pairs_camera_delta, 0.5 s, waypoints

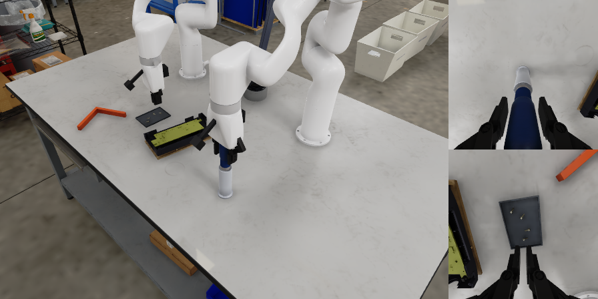R -257 -197 1335, 0 75 66, -54 -56 63, 9. L 3 5 973, 0 75 66, -66 -50 56, 48. Camera 818, 0 -75 -66

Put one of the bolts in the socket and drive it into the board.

R: position x=+0 y=+0 z=+0 rotation rx=+0.0 ry=-0.2 rz=-0.2 grip=+1 | L: position x=+0 y=+0 z=+0 rotation rx=-0.3 ry=+0.3 rz=+0.5 grip=-48
